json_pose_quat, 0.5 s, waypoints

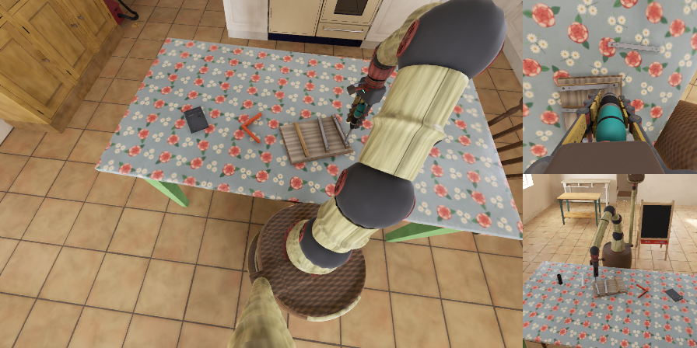R 434 -385 927, -13 1 -99, -99 8 13, 34. Base. Camera 32 169 1623, 38 -13 -91, -31 -95 0
{"arm": {"position": [0.434, -0.385, 0.927], "rotation": [0.045, 0.678, -0.732, -0.048], "gripper": 0.034}, "base": [0.000, 0.000, 0.000]}

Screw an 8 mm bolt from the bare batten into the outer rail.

{"arm": {"position": [0.476, -0.388, 0.914], "rotation": [0.144, 0.667, -0.713, -0.161], "gripper": 0.000}}
